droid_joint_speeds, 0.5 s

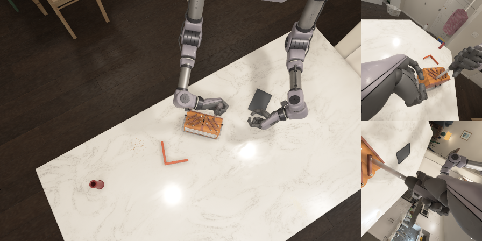R joints 14 3 65 -103 89 -5, 495 -24 264, 60 76 -27, -80 60 -9, 0, tips 65 96 78, 20 33 76, 5 29 64, -10 28 59, -27 39 71. L joints 5 6 92 61 -78 10, 443 101 203, -36 -81 -47, -93 27 25, 1, tips 16 -35 108, 22 -58 109, 5 -44 74, -11 -40 66, -27 -38 59. Torso joints 630. Base. Camera 864 -172 1358, -28 -5 -96, -16 99 0

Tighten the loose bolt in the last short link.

[-0.01, 0.00, -0.06, 0.00, -0.01, -0.06, 1.00, 0.000, 0.000, 0.000, 0.000, 0.000, 0.000, 0.000, 0.000, 0.000, 0.000, 0.000, 0.000, 0.000, 0.000, 0.000, 0.00, 0.00, 0.00, 0.00, 0.00, 0.00, 0.99, 0.000, 0.000, 0.000, 0.000, 0.000, 0.000, 0.000, 0.000, 0.000, 0.000, 0.000, 0.000, 0.000, 0.000, 0.000, 0.000, 0.000, 0.000, 0.000]
